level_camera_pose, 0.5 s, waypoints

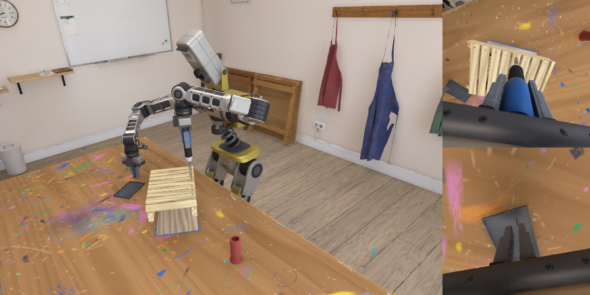R -491 809 1450, 0 100 0, 92 0 -40, 10. L -167 513 1171, 0 100 0, 13 0 -99, 36. Base. Camera 868, -3 42 91, 100 6 0
R377702613500600500592500460010 L458628543500600500513500401036 B500500500

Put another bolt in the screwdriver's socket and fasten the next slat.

L458629543500600500513500401026
